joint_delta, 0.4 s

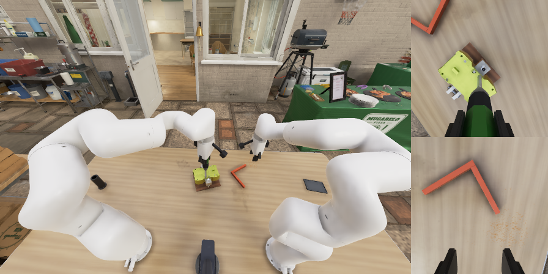R joints -21 0 29 127 0 53 -86, 505 -270 171, 0 0 -100, 100 6 -1, 50. L joints 24 -7 18 118 2 67 -73, 387 26 262, 2 0 -100, -91 42 -2, 32. Camera -76 4 816, 75 4 -66, 5 -100 0

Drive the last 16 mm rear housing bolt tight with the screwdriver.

L500517502446492543507489
